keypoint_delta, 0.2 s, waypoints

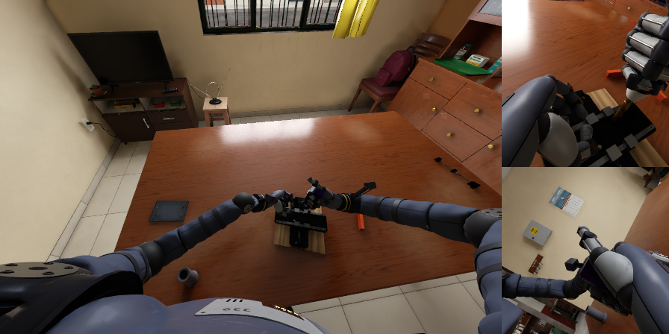R 183 482 246, -73 -25 -64, -64 -6 76, 0, tips 63 98 77, 21 34 77, 5 31 70, -11 30 65, -27 38 70. L 165 621 296, 72 61 -33, -41 -1 -91, 3, tips 18 -34 106, 18 -60 108, 7 -44 74, -10 -40 66, -21 -39 60. Base. Head 9 50. Camera 692, 0 77 64, 100 0 0

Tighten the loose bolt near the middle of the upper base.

R499499500500501499500501499t501497502i500500494m500502494r500502495l500501497 L500500500502500503498500495t500500500i500501500m500500500r500499500l500500499 B500500500 E500500
